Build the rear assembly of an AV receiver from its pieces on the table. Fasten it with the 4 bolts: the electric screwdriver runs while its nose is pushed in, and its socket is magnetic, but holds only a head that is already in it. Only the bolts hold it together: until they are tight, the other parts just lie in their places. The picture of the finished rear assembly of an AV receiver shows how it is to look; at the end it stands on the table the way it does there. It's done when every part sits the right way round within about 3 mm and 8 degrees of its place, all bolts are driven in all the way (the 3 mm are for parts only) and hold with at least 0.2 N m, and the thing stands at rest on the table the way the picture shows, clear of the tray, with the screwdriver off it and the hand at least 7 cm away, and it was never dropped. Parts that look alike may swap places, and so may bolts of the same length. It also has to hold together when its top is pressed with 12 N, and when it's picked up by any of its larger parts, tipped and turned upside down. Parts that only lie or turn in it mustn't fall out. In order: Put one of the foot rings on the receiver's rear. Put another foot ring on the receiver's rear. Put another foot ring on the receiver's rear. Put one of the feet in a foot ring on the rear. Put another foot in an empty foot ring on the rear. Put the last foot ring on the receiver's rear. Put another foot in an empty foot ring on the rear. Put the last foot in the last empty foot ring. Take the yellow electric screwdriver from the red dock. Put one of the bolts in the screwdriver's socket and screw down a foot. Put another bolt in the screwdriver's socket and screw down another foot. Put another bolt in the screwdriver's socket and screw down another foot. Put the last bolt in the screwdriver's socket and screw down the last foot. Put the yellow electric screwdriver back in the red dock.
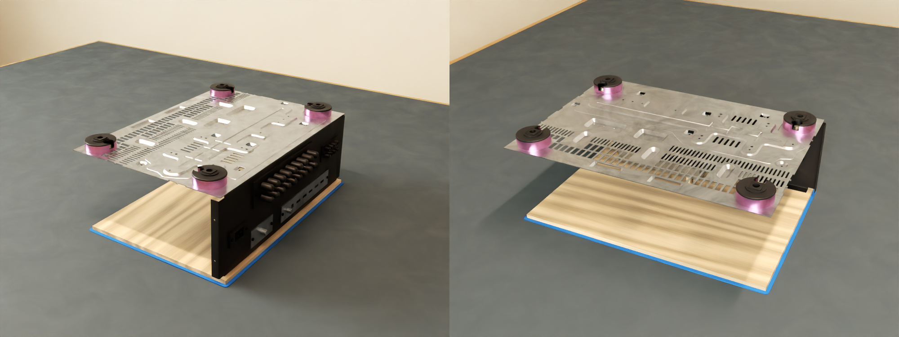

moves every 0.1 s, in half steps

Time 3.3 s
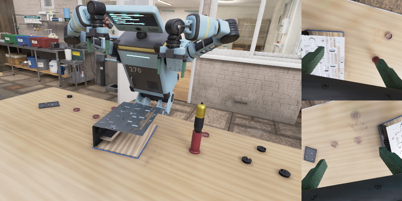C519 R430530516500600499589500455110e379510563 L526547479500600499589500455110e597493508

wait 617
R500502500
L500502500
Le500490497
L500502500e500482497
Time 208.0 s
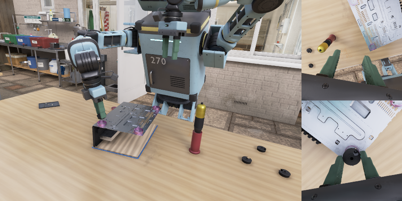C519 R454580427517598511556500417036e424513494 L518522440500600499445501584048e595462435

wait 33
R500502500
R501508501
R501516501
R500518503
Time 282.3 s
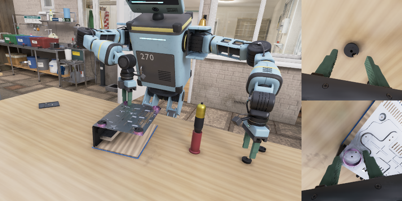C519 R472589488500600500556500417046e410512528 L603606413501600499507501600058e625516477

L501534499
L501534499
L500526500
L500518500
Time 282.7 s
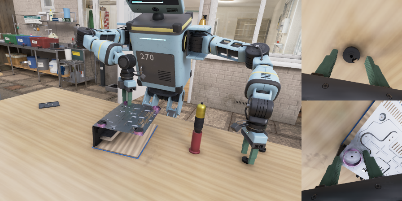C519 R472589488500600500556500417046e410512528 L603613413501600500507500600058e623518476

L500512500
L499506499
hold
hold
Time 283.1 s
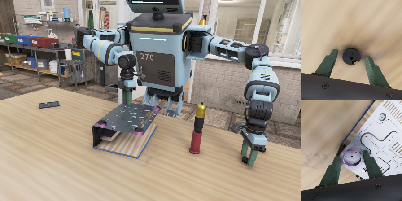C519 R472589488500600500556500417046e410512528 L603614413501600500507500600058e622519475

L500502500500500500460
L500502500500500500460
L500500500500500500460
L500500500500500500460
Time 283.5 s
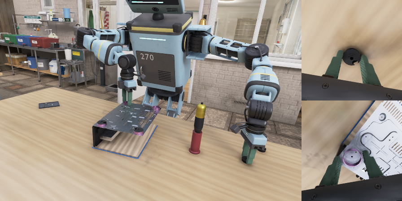C519 R472589488500600500556500417046e410512528 L603615413501600499507501600036e622519475

hold
hold
hold
hold
hold
hold
L501500499
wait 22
R500492500 L500494500
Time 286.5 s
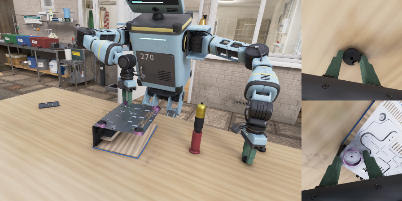C519 R472589488500600500556500417046e410512528 L603614413501600499507501600036e622519475

R499476499 L500480500501496501500
R484464504500502500494 L494466503501490501500
R460462515500504500500 L487458509501482501500
R434470523500506500500 L475456517503474500500
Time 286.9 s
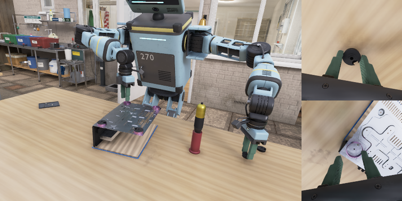C519 R468583489500600500555500416040e406508531 L602608413500600500500500600036e625516477

R413480529500508500500 L462452521503470500500
R401494532501508499500e431486567 L455452525504466502500
R397502533501508499500 L451454529504464502500e510480507
R396508532501508501500 L449458531504464502500
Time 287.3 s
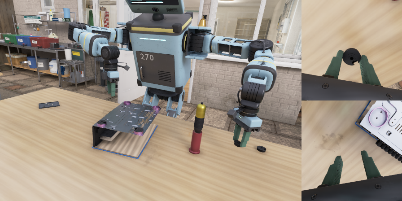C519 R448581496501600500550499413040e392505545 L592598419499600502475498597036e628513479

R394512533501508501500 L446458533504464502500
R395516537501508501500 L446460536506464500500
R397518536500508500500 L446462536506464500500
R398520534500508500500 L445464535504464499500
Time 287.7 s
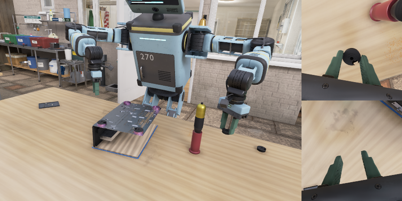C519 R428583503500600500545500411040e381507563 L582590425498600504453495588036e629510481

R398520534500508500500e470504574 L445466538504464499500
R400520533501508501500 L442466537506464500500e493488493
R400520533500508503500 L443470539506464500500
R398522532499508501500 L443472539506464500500
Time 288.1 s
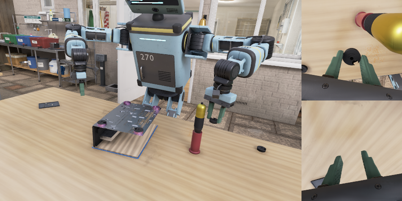C519 R403588511500600500539500408040e376508579 L568581435497600506428493569036e628508480

R398526534500508500500 L443482542507464499500
R400524533500508500500 L440482542506466497500
R400526533500508500500 L440484542506466497500
R398526534501508501500 L440486542504464499500
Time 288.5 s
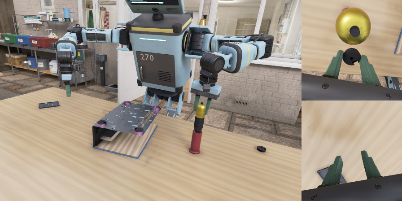C519 R384593518501600499534499406040e374511591 L557578443496600509414492551036e624507476

R400522533500508503500e499504528 L440488542504464499500e475488479
R403520533499508501500 L439486543507464499500
R404520532500508500500 L438486542507464499500
R413520529500506500500 L439490543506464497500
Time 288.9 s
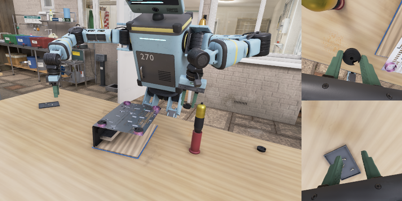C519 R360599527500600500527500404040e374513596 L543575453494599512403492522036e618505471

R426516523500504500500 L439490540506464497500
R444512519501504501500 L439490540506464497500e457486474
R460508513500504503500 L439492543507464496500
R474504508 L439496543507464496500
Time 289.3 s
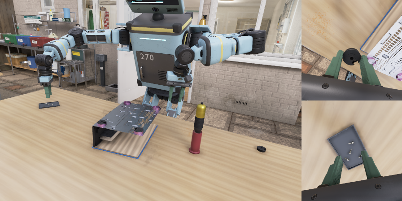C519 R347601531500600500525500403040e374515596 L529573463493599514400494495036e608502466

L438498542506464497500
R497500500500500500500 L439502540506466497500e446492477
R500500500 L442510540507468496500
L452518534506470497500
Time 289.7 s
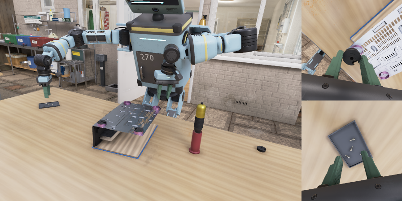C519 R345602532500600500524500403040e374515596 L516573472492598517405497469036e596501461

L464524523504474499500
L478528515503482497500
L490526507503488497500
L497518503501492499500
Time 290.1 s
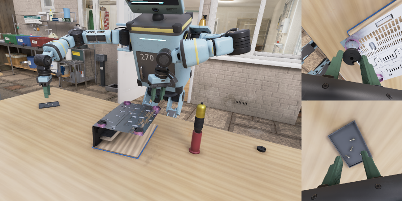C519 R345602531500600500524500403040e374515596 L511579476491598518410500456036e590504459

hold
hold
hold
hold
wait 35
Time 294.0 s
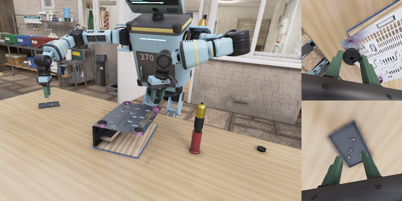C519 R345602531500600500524500403040e374515596 L511580476491598518411500454036e590504459

L500506500
L499514501501500501500
L499518501
L500518500
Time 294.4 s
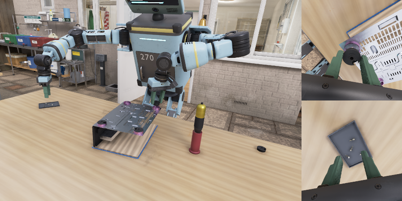C519 R345602531500600500524500403040e374515596 L510583476490598519411500454036e589506459

L501514499
L501512499
L501510499
L501508499
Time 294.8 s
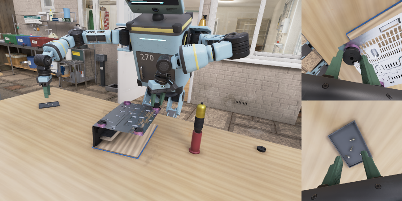C519 R345602531500600500524500403040e374515596 L511585476490598519411500454036e589507458

L503504497
hold
L501500499496500496500e490488498
L501502499489500491500
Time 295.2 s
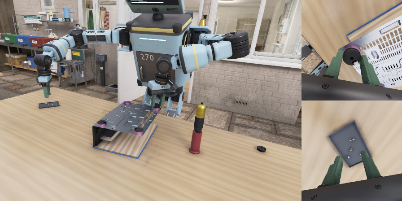C519 R345601531500600500524500403040e374515596 L511585475492598516411501454036e589507458

L500502500483502491500
L499504501483500491500
L499502501485500492500
L500502500485500492500
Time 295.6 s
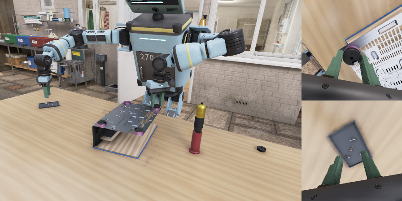C519 R345602531500600500524500403040e374515596 L511586475498600505411501454036e583504457

L500504500489500494500
L500504500494500497500
L499504501
L500502503
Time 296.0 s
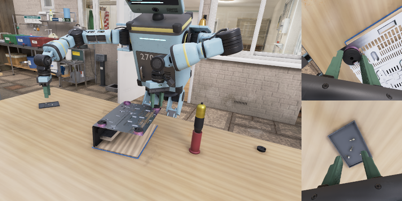C519 R345602531500600500524500403040e374515596 L511587475500600500411501454036e580504457

L500502503
L499504501
hold
hold
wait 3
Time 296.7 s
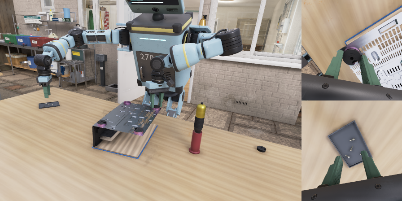C519 R345602531500600500524500403040e374515596 L511587476500600500411501454036e580504457

L500500500500500500514
L500500500500500500510
hold
hold
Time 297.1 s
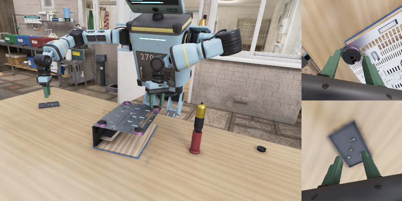C519 R345602531500600500524500403040e374515596 L511587476500600500411501454046e580504457

hold
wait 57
L501490499500502500500
L504474499500504500512
L514464495500512500500
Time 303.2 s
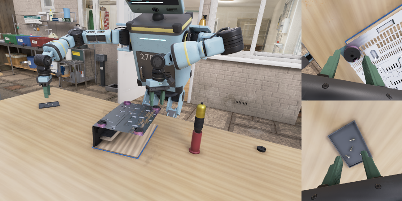C519 R345602531500600500524500403040e374515596 L511584475500600500410500457054e581503457

L532462490500520500500
L553468481500528500500e563478518
L570478476500532500500
L580490472500536500500
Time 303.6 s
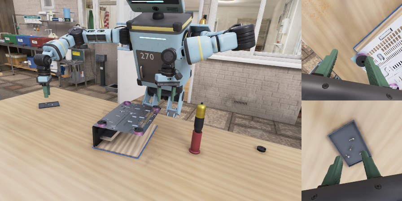C519 R345601531500600500524500403040e374514596 L524578471500600500403500477058e594499461

L585500471500538500500
L585500471500536500500
L584504473500536500500
L584508473500538500500
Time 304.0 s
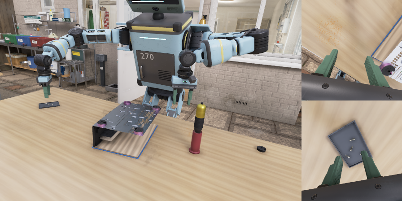C519 R345602531500600500524500403040e374514595 L542578464500600500400500505058e614502470

L583510472499538499500
L583512472499536499500
L583514472500538500500
L583516472500538500500
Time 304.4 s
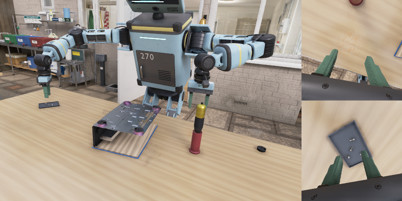C519 R345602531500600500524500403040e374514595 L560581458500600500405500533058e630507482

L584518473500538500500
L584522473500536500500
L583524475499538499500e536524551
L582528473499538499500
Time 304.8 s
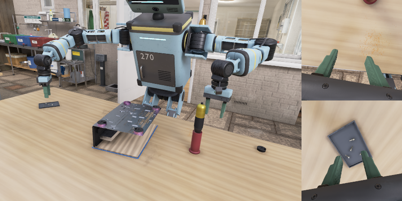C519 R345602531500600500524500403040e374515596 L577585453500600500416500555058e639511494

L579532473500536500500
L577534472499538501500
L577538475499538499500
L579536473499538499500
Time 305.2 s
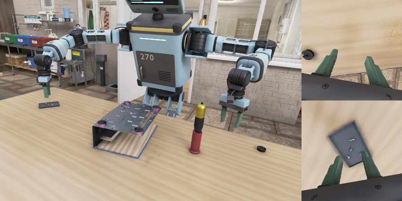C519 R345602531500600500524500403040e374515596 L596594446501600500437501578058e644514501

L577534472500538500500e508510517
Re499494499 L579532470500536500500
L579530470500536500500
L577526472499536501500
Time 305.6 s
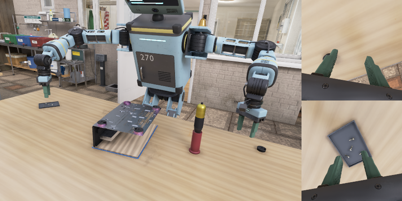C519 R345601531500600499524500403040e374514596 L613601440500600500461500592058e645515503

L576528473499536499500
L567522476499532499500
L556516478500526500500
L543512485500520500500
